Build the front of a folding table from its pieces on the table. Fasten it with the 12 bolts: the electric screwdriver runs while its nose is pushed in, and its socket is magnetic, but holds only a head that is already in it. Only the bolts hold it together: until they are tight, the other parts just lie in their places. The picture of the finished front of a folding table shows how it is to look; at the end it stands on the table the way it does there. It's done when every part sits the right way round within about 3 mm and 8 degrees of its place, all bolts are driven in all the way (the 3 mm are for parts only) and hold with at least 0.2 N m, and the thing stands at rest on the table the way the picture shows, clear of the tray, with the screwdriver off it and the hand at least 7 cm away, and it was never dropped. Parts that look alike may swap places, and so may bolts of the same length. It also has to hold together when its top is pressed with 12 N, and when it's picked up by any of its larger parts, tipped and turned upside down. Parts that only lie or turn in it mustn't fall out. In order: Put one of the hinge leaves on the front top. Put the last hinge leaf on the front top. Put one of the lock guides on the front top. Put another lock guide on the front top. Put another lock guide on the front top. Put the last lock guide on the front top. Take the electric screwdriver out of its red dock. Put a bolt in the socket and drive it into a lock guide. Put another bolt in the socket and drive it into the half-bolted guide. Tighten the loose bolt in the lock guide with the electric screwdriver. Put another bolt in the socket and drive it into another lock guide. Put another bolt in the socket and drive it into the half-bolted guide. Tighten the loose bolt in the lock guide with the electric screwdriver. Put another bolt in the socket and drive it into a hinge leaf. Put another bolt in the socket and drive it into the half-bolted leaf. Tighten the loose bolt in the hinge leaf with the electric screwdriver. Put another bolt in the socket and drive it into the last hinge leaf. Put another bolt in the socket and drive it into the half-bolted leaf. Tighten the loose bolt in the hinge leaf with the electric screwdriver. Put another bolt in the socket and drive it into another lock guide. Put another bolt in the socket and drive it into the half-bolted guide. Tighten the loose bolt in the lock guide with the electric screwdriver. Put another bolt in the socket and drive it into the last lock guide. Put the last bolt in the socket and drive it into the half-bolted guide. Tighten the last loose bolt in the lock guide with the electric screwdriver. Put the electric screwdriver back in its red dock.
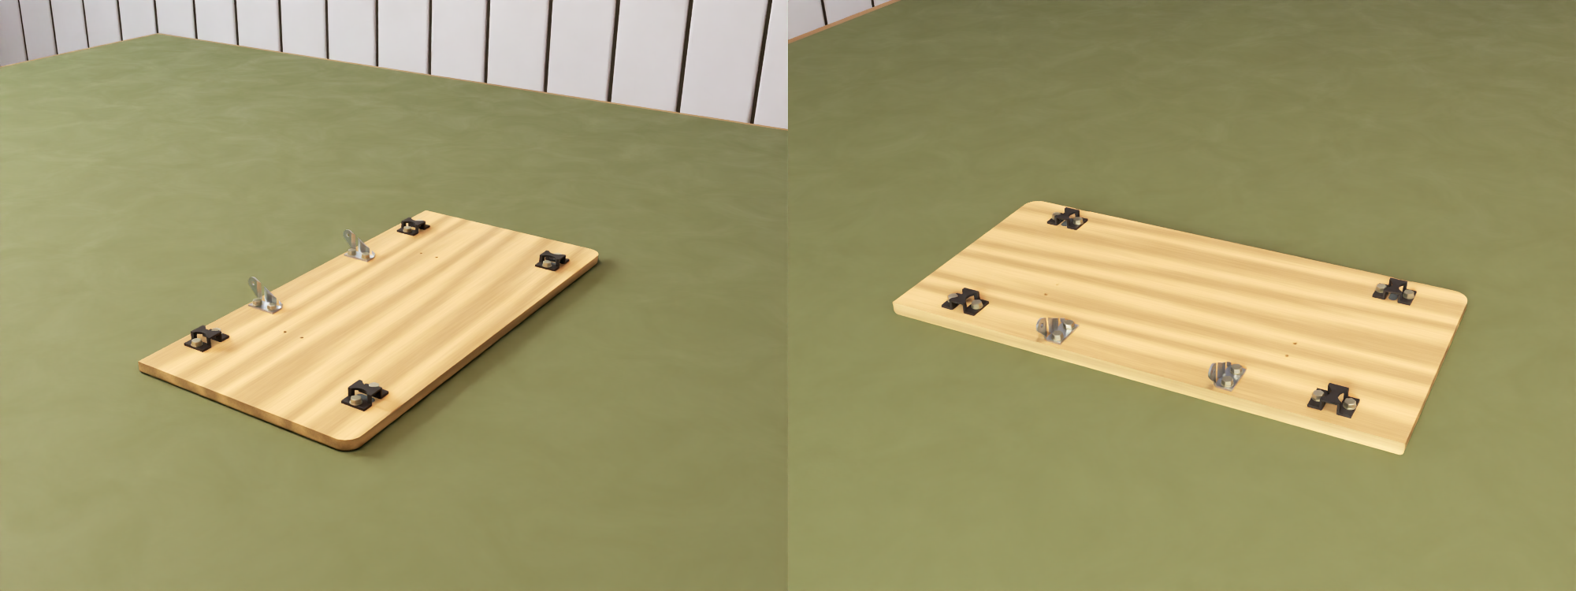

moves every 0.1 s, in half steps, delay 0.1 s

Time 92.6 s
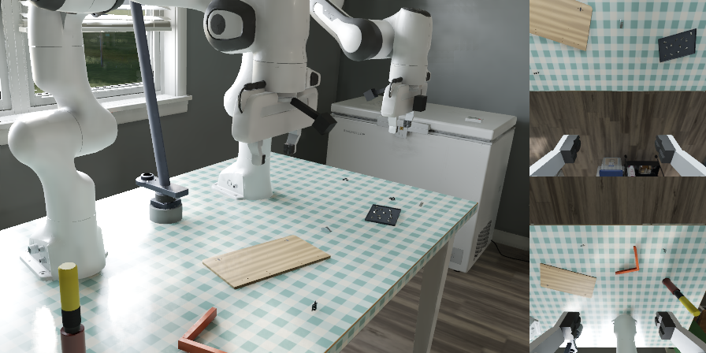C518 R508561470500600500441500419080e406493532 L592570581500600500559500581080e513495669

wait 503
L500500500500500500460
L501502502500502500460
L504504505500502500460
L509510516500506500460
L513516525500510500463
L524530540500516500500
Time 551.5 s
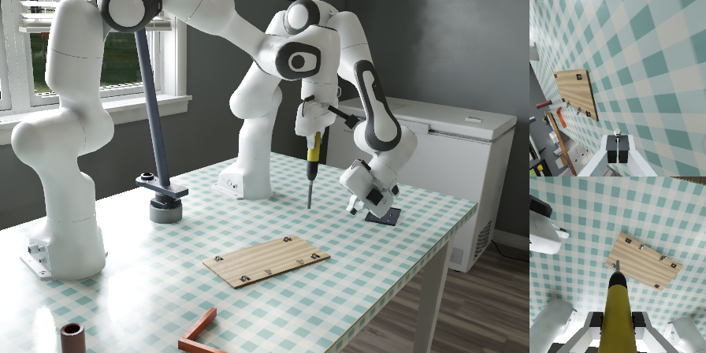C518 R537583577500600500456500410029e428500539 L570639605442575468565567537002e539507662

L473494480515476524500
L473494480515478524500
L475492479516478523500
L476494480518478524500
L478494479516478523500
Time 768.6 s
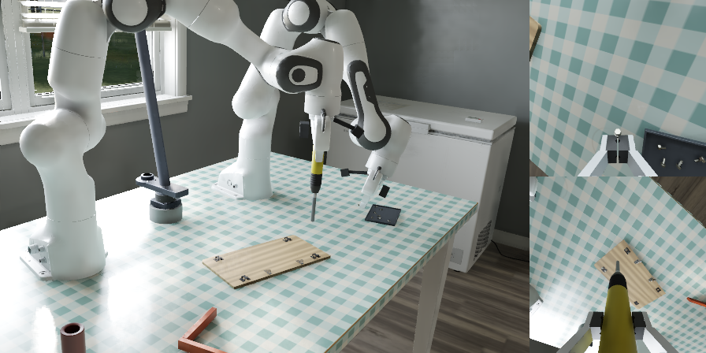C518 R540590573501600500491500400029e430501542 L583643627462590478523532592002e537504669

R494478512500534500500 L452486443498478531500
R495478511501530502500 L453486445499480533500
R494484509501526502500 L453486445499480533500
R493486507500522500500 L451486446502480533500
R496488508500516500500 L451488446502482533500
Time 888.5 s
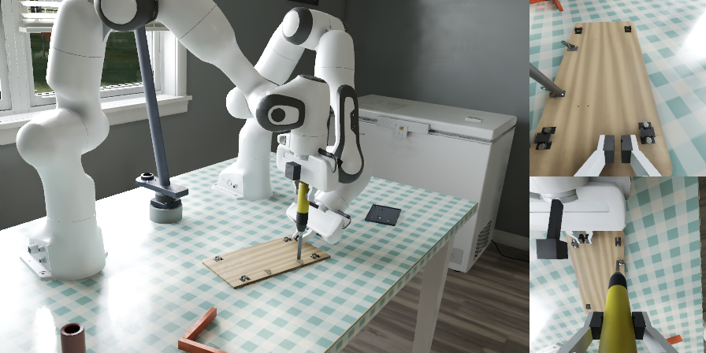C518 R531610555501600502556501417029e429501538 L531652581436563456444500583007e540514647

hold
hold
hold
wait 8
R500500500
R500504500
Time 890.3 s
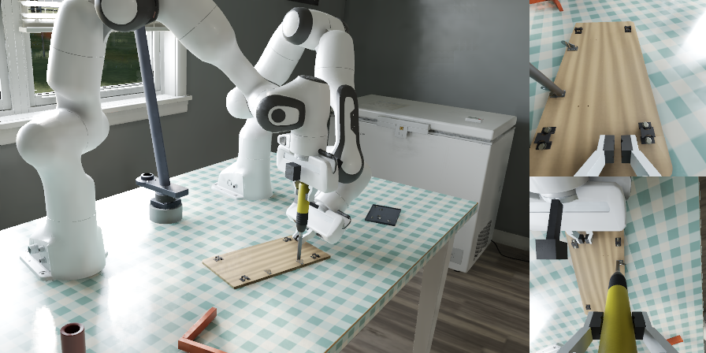C518 R531611556500600502556502417029e429501538 L531652581436563456444501583007e540514647

hold
hold
hold
hold
hold
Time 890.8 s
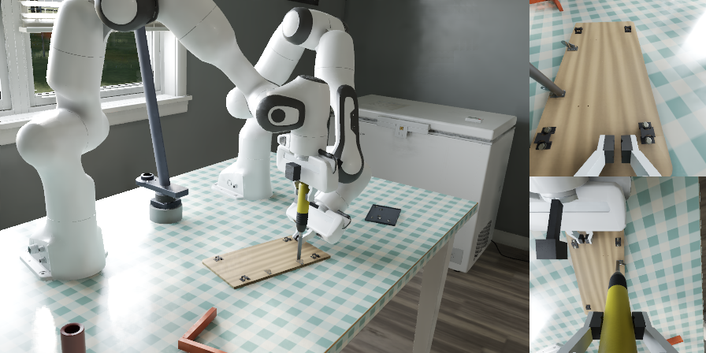C518 R531611556501600502556502417029e429501538 L531652581436563456444501583007e540514647

hold
hold
hold
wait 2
L500504500
L500506500
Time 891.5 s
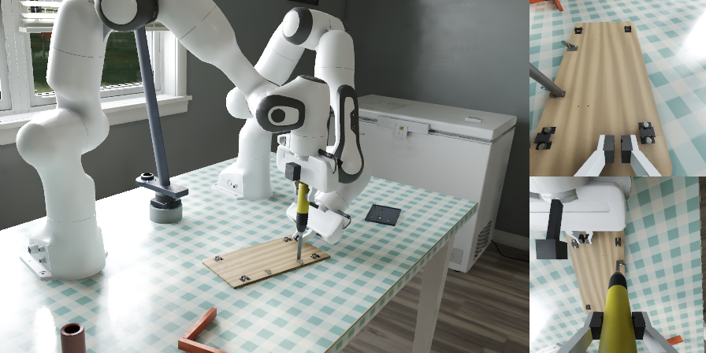C518 R531611556501600502556502417029e429501538 L531652581436563456444501583007e540514647

L500506500
L500506500
L500508500
L501510502
L500508503
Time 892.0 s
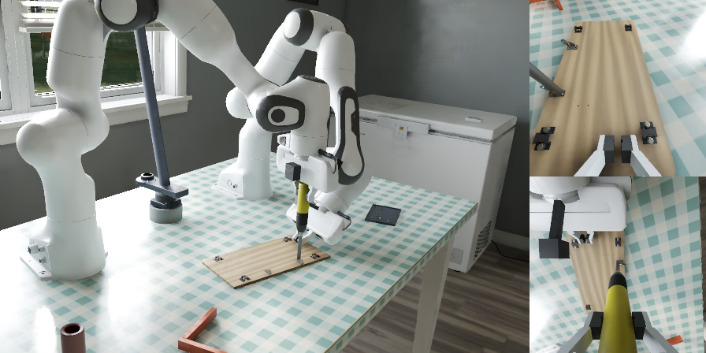C518 R531611556501600502556502417029e429501538 L531653581436563456444501583007e540515647

hold
hold
L498506501
hold
hold
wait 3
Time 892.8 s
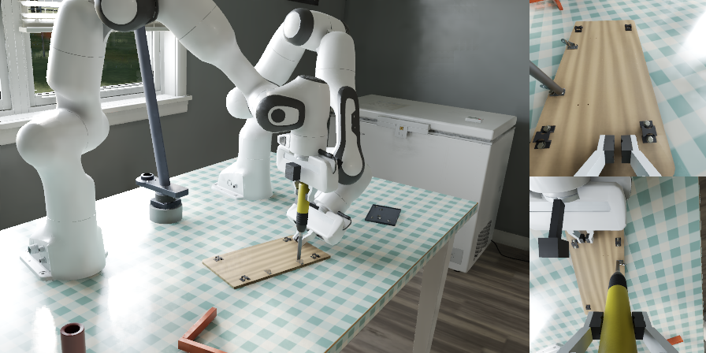C518 R531611556501600502556502417029e429501538 L531653581436563456444501583007e540515647

hold
R500504500
R500510500 L498508501
R500512500
R500512500
L498510501
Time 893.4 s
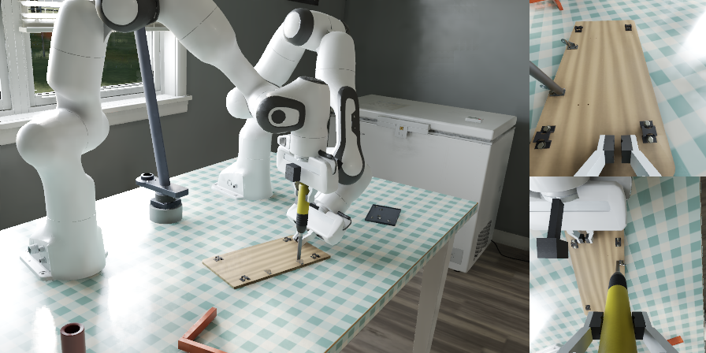C518 R531611556500600502556502417029e430501538 L531653581436563456444501583007e540515647

R498512501
hold
L497508502
R499510498
hold
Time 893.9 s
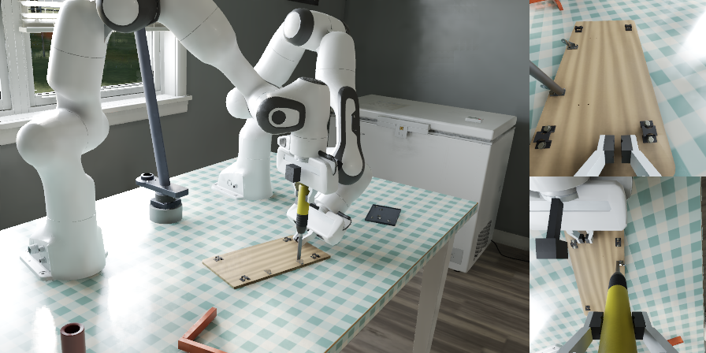C518 R531612556500600502556501417029e430501538 L532653581436563456444501583007e540515647

L498510501
R498512501
hold
hold
R499510498
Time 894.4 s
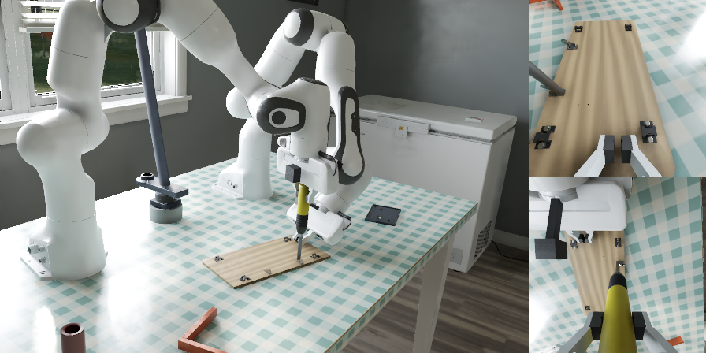C518 R531612556500600502556501417029e430501538 L531653581436563456444501583007e540515647

hold
hold
R498512501
hold
hold
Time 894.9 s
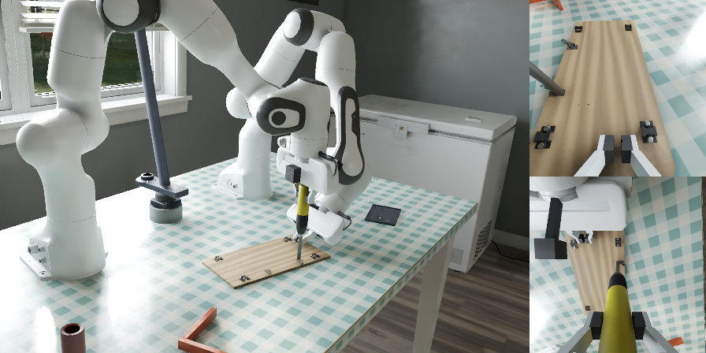C518 R531612556500600502556502417029e430501538 L531653581436563456444501583007e540515647

hold
hold
hold
hold
R499512498
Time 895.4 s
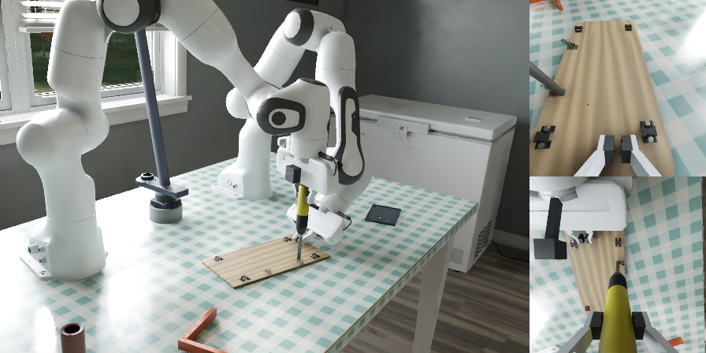C518 R531612556500600502556501417029e430501538 L531653581436563456444501583007e540515647

hold
hold
hold
hold
hold
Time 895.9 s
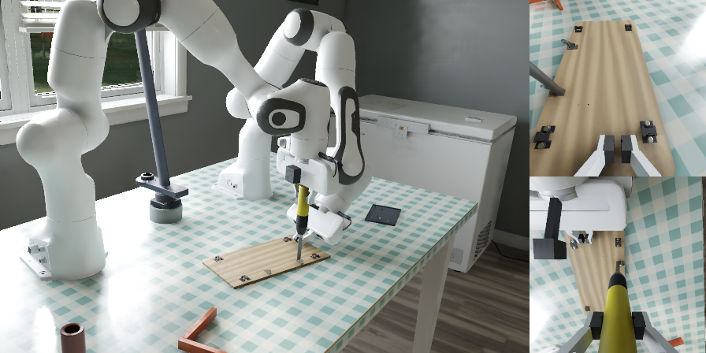C518 R531612556500600502556502417029e430501538 L531653581436563456444501583007e540515647

hold
hold
hold
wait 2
R497512500
hold
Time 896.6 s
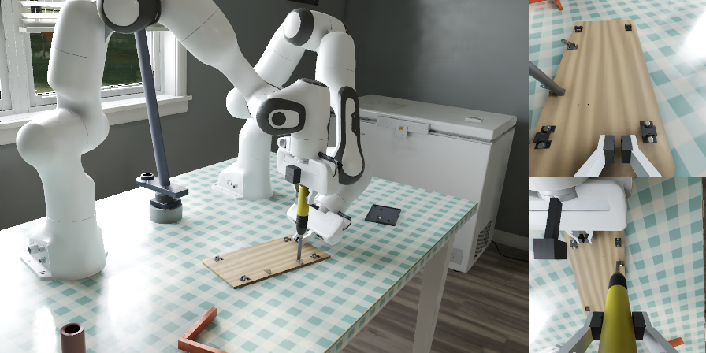C518 R531612556500600502556502417029e430501538 L531653581436563456444501583007e540515647

hold
hold
R500512500
hold
hold
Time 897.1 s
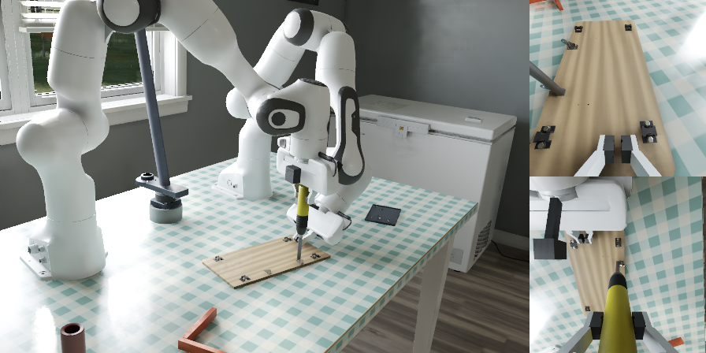C518 R531612556500600502556502417029e430501538 L531653581436563456444501583007e540515647

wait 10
R497510500
R497502500
R497492500 L497512502
R500488500
R500486500
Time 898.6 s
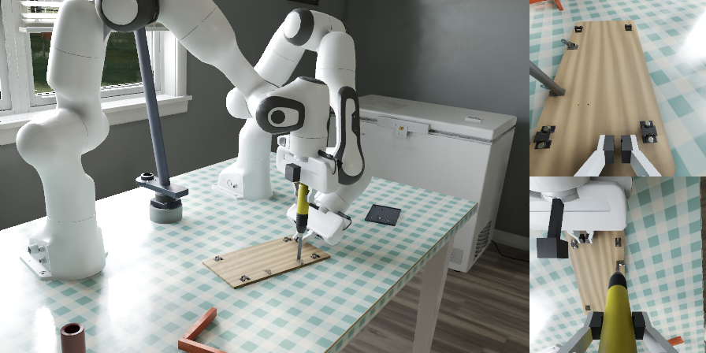C518 R531611556501600502556501417029e429501538 L531653581436563456444501583007e540515647

R502480499
R503482498
R506490495497500500500
R506494495
R506496495
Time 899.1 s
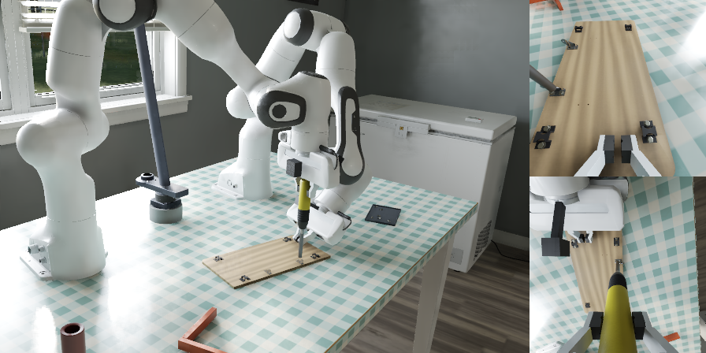C518 R532608555501600501556501417029e428500538 L531653581436563456444501583007e540515647

R506500495
R504502495
R503502498
R502500499
hold
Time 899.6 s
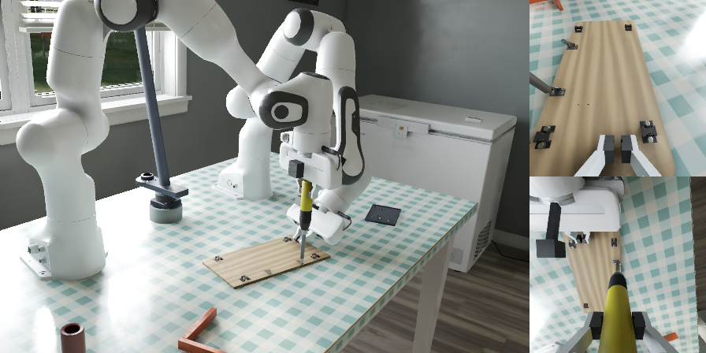C518 R533609554501600501556500417029e429501538 L531653581436563456444501583007e540515647

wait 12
R500500500
R499502498
R499504498
hold
R500500500
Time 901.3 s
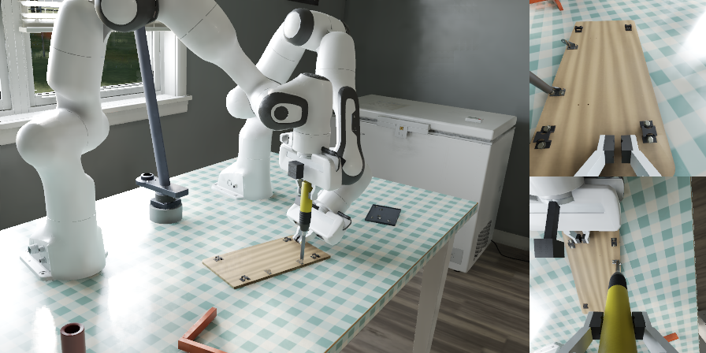C518 R533609554501600501556500417029e429501538 L531653581436563456444501583007e540515647

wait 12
R500502500
R500508500
R500514500
R500516500
R500514500
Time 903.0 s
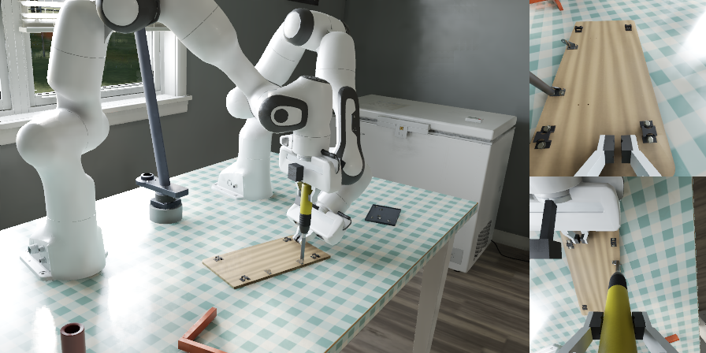C518 R533611554501600501556500417029e430501538 L531653581436563456444501583007e540515647

R500514500
hold
hold
R497510500
hold
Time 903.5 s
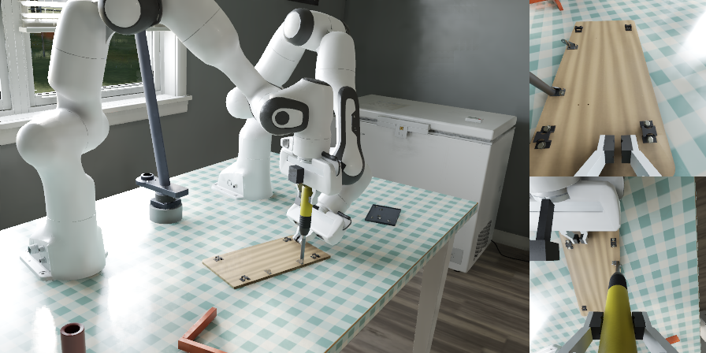C518 R533612554500600501556500417029e431502538 L531653581436563456444501583007e540515647

hold
R498510501
R498512501
hold
hold
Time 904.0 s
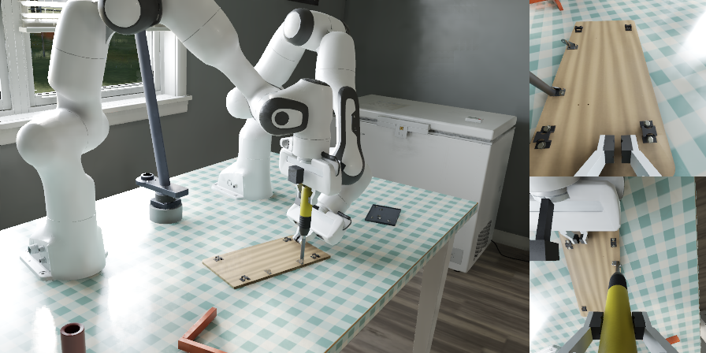C518 R533612554501600500556500417029e431502538 L531653581436563456444501583007e540515647

hold
hold
hold
hold
R497512500
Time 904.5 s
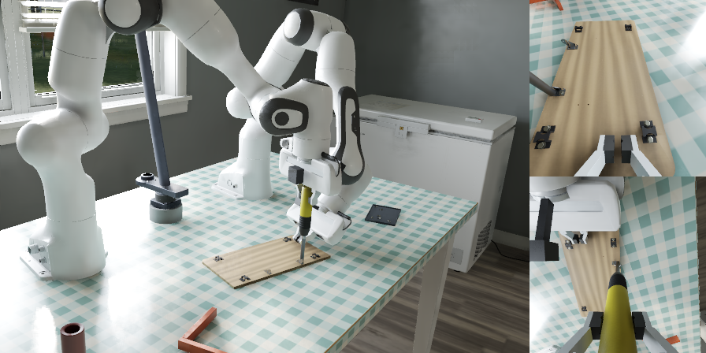C518 R533612554501600500556500417029e431502538 L531653581436563456444501583007e540515647

hold
hold
hold
hold
hold
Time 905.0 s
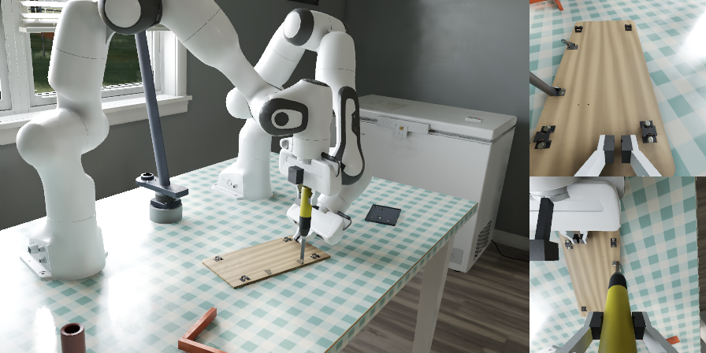C518 R533612554501600500557500418029e431502538 L531653581436563456444501583007e540515647

R500512500
hold
hold
R497512500
hold
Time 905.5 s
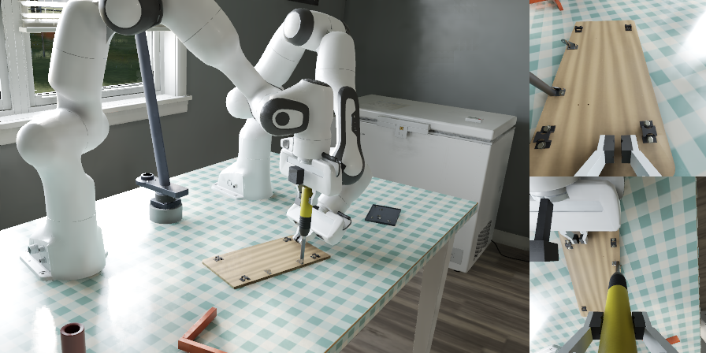C518 R533612554500600500556500417029e432502538 L531653581436563456444501583007e540515647

hold
hold
hold
hold
hold
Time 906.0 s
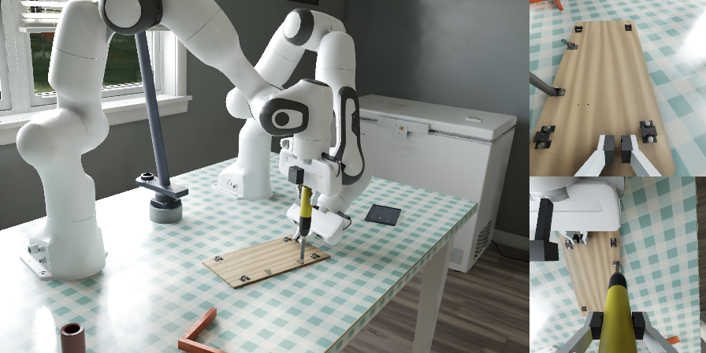C518 R533612554501600501556500417029e431502538 L531653581436563456444501583007e540515647

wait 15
R498506501
R498500501 L496514501
R498492501
R498484501 L497514502
R500476503
R501464502
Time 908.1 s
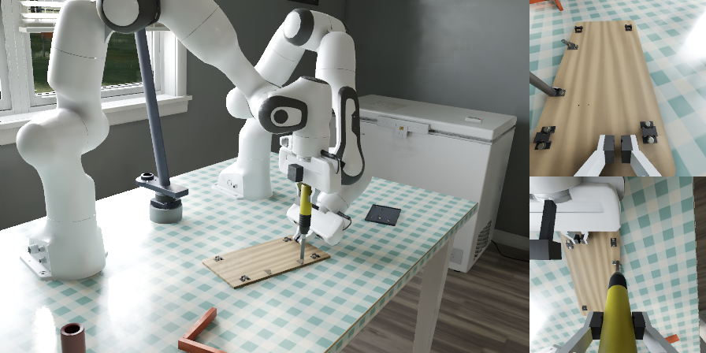C518 R533610554501600501556500417029e430501538 L531653581436563456444501583007e540515647

R502464499 L497510502
R502466499 L497506502
R500474500 L498498501
R499480498 L500488503503498500500
L510476510510494500500
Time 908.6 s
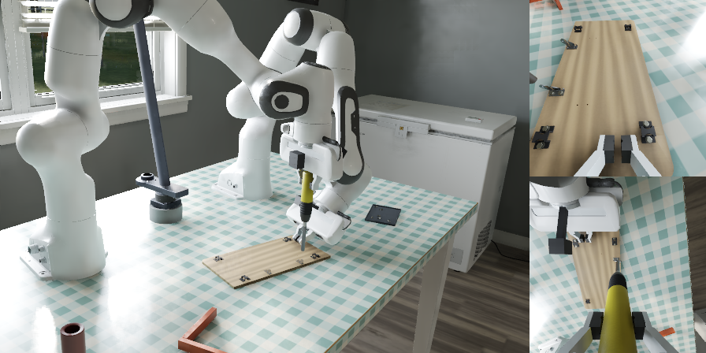C518 R533602554501600501556500417029e426499539 L531653582436563456444500583007e540515647

R500494500 L522470521519488499500
L537472530526482499500
L541480537529478499500
L546488541529476499500
L546492543528476497500
